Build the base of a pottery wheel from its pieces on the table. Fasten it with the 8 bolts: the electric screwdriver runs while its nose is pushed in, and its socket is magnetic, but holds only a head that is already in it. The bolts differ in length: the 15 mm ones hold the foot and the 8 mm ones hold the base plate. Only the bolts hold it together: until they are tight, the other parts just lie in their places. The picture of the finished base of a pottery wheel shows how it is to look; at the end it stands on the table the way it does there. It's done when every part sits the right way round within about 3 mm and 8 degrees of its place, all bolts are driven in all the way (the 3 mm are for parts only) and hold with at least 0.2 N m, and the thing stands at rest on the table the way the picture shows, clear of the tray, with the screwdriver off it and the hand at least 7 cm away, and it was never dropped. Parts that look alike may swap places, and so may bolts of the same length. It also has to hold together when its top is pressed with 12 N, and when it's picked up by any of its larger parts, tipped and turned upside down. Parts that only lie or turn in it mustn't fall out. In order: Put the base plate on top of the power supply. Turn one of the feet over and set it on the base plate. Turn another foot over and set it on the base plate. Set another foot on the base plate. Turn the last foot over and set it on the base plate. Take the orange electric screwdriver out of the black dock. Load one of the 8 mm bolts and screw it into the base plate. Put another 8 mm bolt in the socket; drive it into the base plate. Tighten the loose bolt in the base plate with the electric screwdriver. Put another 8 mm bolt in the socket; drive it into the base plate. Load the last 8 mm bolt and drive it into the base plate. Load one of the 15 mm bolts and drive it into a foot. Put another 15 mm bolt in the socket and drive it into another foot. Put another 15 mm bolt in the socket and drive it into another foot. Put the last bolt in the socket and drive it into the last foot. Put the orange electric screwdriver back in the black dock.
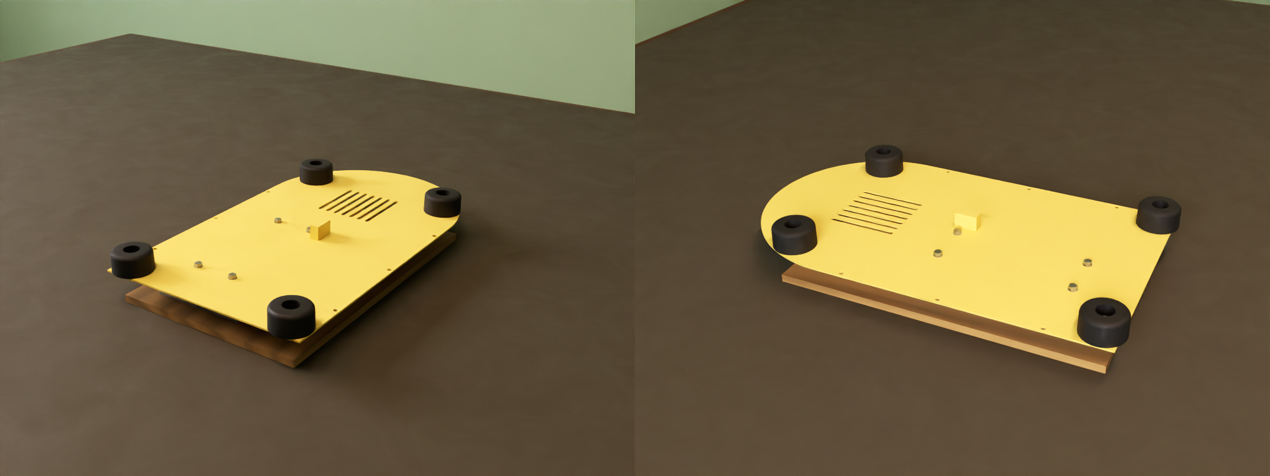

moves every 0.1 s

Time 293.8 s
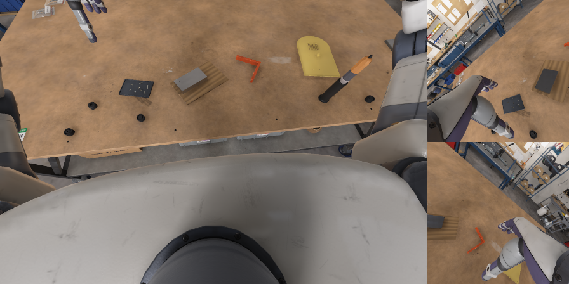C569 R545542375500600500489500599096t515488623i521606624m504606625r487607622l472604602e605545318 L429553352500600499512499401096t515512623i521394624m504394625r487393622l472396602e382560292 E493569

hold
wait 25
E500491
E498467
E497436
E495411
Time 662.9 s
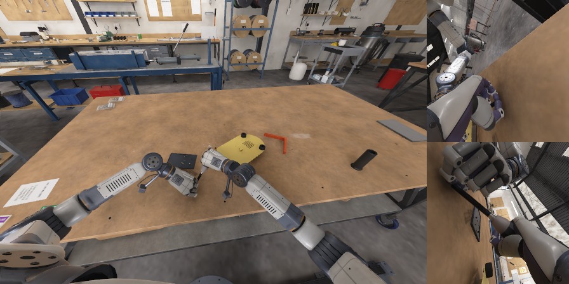C542 R491627366476556579411455505000t535564603i520538568m505537568r490533563l478531561e581619270 L477644333537587533427505568000t519459605i519447607m507455563r490457556l478459551e387604280 E512542

Lt500496498i501503498
R499503498l501509486
R500501499 Lt499497499i500502500m500500501r500500501l501500501
R501500500 L502500502t499498499i500501500
R502499501 Lt499501500i499498501m500501505r500500503l501501503
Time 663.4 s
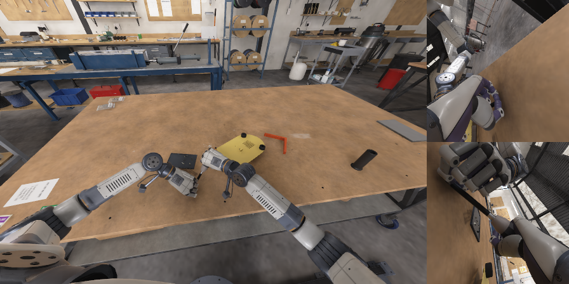C542 R491627366476557579411455505000t535564603i520538568m505537568r491533563l479531561e581619270 L477644333537587533427505568000t519459605i520448606m507455563r490457557l478459551e387604280 E512542

R501499500i501509490r499510489 Lt499505500i499494501m500500506r500501504l501502506
R501499500 L501499502t499507501i499492502m500501509r500502505l500501504
Lt499508502i499493502l500501503
R501499501 L500498500i499495501r500500502l500500502
R502497501 L500498499t499502500i499498500m499500502r500500502
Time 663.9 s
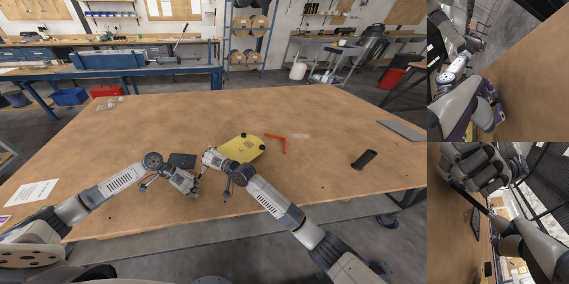C542 R492626366476556579411455505000t535564603i520538568m505537568r491533563l479531561e582619270 L478643334537587533427505568003t518466607i518440608m507456573r490459562l478461557e387604280 E512542

R503495503l500508486 L500495499r500500502l500500502
R504494503 L500491500t500499500i500501500r500500502
R504493504 L500484500r500500502
R504494504 L500479499l501500501
R503495504 L500477499r500501501
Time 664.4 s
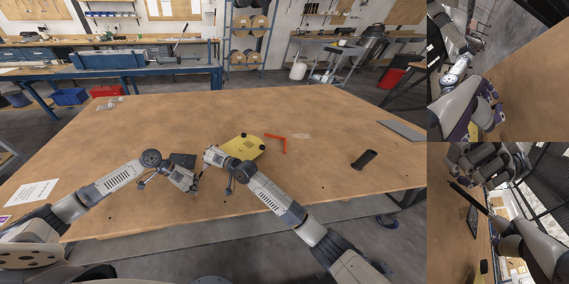C542 R493624368476556580411455505000t535564603i520538568m505537568r491533563l478531561e583617272 L478638333537587533427505568003t517466607i518440608m506456574r490459565l478461559e386602281 E512542

R502497502 L500481500
R501498501i500509490 L500489501
L500496500
hold
hold
Ri501509490
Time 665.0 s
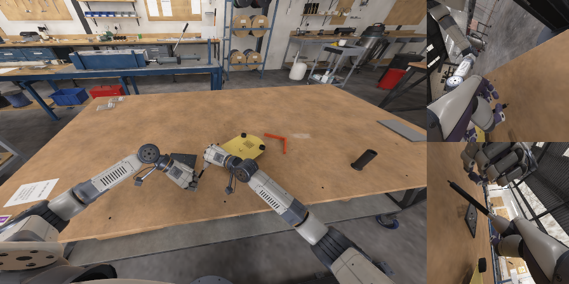C542 R494623369476556580411455505000t535564603i520538568m505537568r491533563l478531561e584617272 L478632333537587533427505568003t517466607i518440608m506456574r490460566l479461559e385600283 E512542

hold
hold
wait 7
Ri502509490
hold
L499499501499498500500
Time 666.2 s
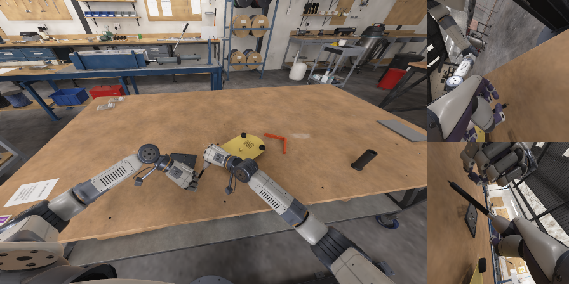C542 R494623369476556580411455505000t535564603i520538567m505537568r491533563l478531561e584617272 L478633333537587533427505568003t517466607i518440608m506456574r490460566l479461559e385600283 E512542

L498497503498495500500
L495495506497490500500
Ri501509490 L493492509495485499500
L491490512494479499500
L489488514493475499500
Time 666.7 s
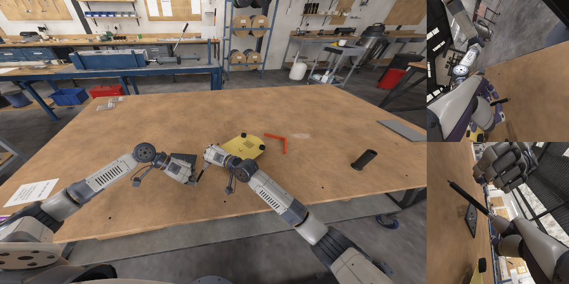C542 R494623369476556580411455505000t535564603i520538567m505537568r491533563l478531561e584617272 L475630337531589534415510552003t517466607i518440608m506456574r490460566l479461559e383598281 E512542

R500495500 L488488515492473499500
R500489500500500499500 L488487515491473498500
R500479500502500498500e497499502 L488487515491473498500
R501470500503499497500 L488487516491473499500
R503462503504499497500 L488487516492473499500
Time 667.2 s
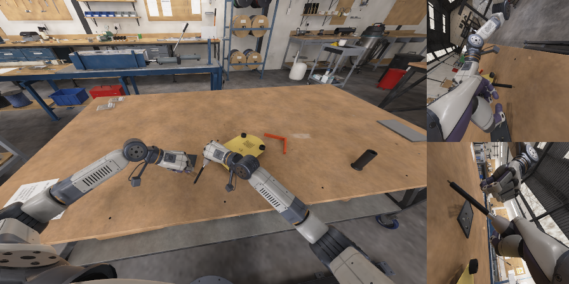C542 R494616369477554581410457503000t535564603i520538567m505537568r491533563l478531561e583616273 L468624345517594531401516506003t517466607i518440608m506456574r490460566l479461559e379593278 E512542

R508458508505499495500i500509490 L488487516492473499500
R513462516507499494500 L488488516492473499500
R519467523509499493500 L488487516491473499500
R524476530510499492500e517470519 L488487516491472499500
R528481535511499490500 L488487516491472499500
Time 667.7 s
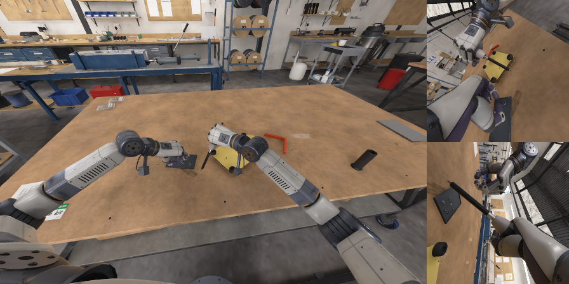C542 R500600376481546587406466497000t535564603i520538568m505537568r491533563l478531561e589604282 L462619352506597523408515463003t517466607i518440608m506456574r490460566l479461559e378591280 E512542

R530484538512498490500l500508486 L488487516492473499500
R531484539512498489500 L488487517492473499500
R532485538512499490500i501509490e509468514 L488488517491473499500
R532485538513499489500 L487488517491473499500
R532488537514498489500 L487488515492475499500
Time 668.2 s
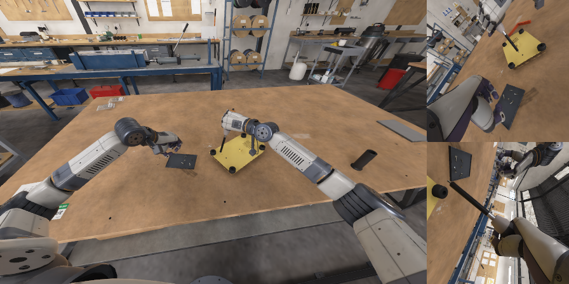C542 R515592396486530594402485490000t535564603i520538568m505537568r491533563l478531561e595588290 L456612359501600509436507424003t517466607i518440608m506456574r490460566l479461559e382592286 E512542

R530490536514498488500 L489490513493478499500
R526497531513498489500 L492492510495483499500
R520504524513498489500 L495494507497488500500
R513512515510499491500i502509490 L497497504498494500500
R507516508508499493500
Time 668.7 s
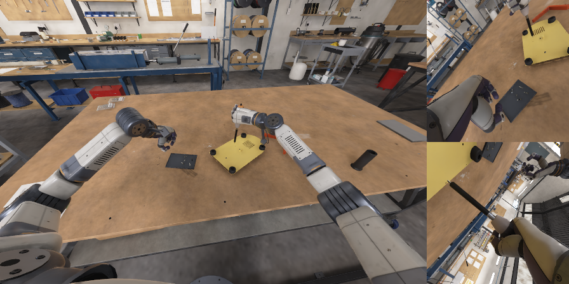C542 R528590411486510599401506485000t535564603i520538568m505537567r491533563l478531561e586592292 L452608364501600500462500407003t517466607i518440608m506456574r490460566l479461559e385592291 E512542

R502515503
R500512500
R500506500500501499500
hold
hold
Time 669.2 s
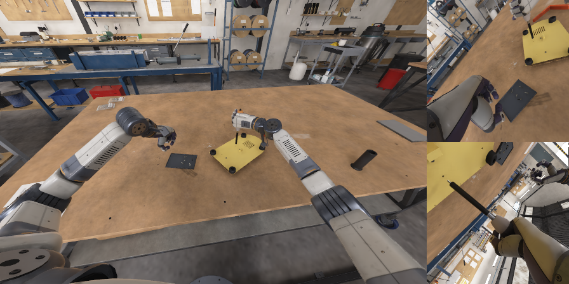C542 R529596412486505599402512486000t535564603i520538567m505537567r491533563l478531561e584595292 L452608365501600499463499407003t517466607i518440608m506456574r490460566l479461559e385592291 E512542

hold
hold
Ri501509490
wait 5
Ri500509489
R500500500
R499502500
R499504500
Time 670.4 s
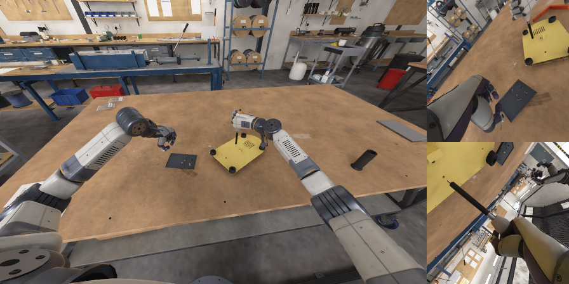C542 R529596412486505599402512486000t535564603i520538567m505537567r491533563l478531561e584595292 L452608365501600499463499407003t517466607i518440608m506456574r490460566l479461559e385592291 E512542

R498506500i501509490
R499506500
R499506500
R500504501
R500504500
